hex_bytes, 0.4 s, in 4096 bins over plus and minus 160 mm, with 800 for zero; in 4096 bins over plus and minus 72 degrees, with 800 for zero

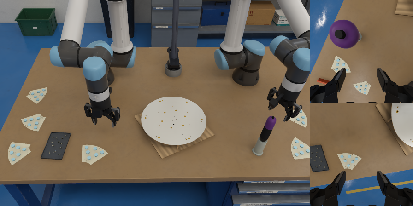R -201 843 742, 0 100 0, 98 0 -19, 70. L 523 838 794, 0 100 1, -55 -1 83, 70. Camera 1034, 0 70 71, 100 0 0

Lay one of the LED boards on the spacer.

6B65FABC37FA80587B2D85AA53EAE480A804A722CF
